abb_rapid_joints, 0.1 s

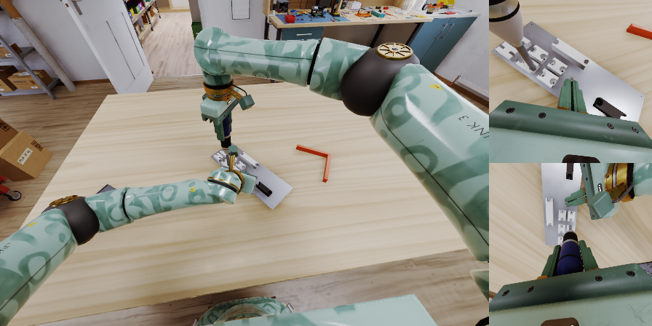R joints 107 3 -97 62 131 -105 35, 579 3 175, 1 0 -100, -84 55 -1, 33. L joints 66 16 -87 101 36 -78 -92, 524 -52 23, 63 -33 -70, -47 -88 0, 2. Torso joints 251. Base. Camera 177 -9 520, 63 -8 -78, -12 -99 0
T_ROB_R: MoveAbsJ [106.9,2.9,-96.8,62.1,130.7,-104.8,34.8], vmax, fine, tool0;
T_ROB_R: g_MoveTo 33.0;
T_ROB_L: MoveAbsJ [65.6,16.3,-87.3,101.2,36.1,-78.0,-92.5], vmax, fine, tool0;
T_ROB_L: g_MoveTo 1.7;
Set_torso [251.1];
Set_base [0.0,0.0,0.0];

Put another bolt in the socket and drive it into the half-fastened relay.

T_ROB_R: MoveAbsJ [106.6,3.1,-96.9,62.4,130.5,-104.5,34.7], vmax, fine, tool0;
T_ROB_R: g_MoveTo 23.0;
T_ROB_L: MoveAbsJ [65.6,16.0,-87.5,100.5,36.4,-77.5,-92.8], vmax, fine, tool0;
T_ROB_L: g_MoveTo 0.0;
Set_base [0.0,0.2,0.0];
